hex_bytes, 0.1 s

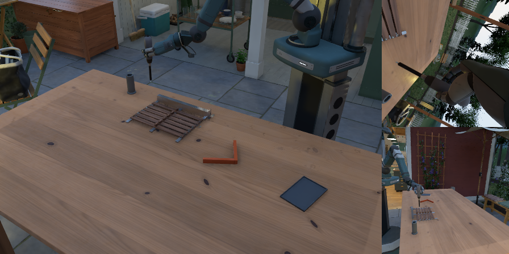R -195 598 1504, -73 37 58, -63 -2 -78, 21, tips 15 28 124, 22 65 125, 4 62 125. Base. Camera 880, -1 55 83, 100 1 0

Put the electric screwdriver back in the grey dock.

7BD7D78F384579B7E3EFE800800800800800800800800800800800800
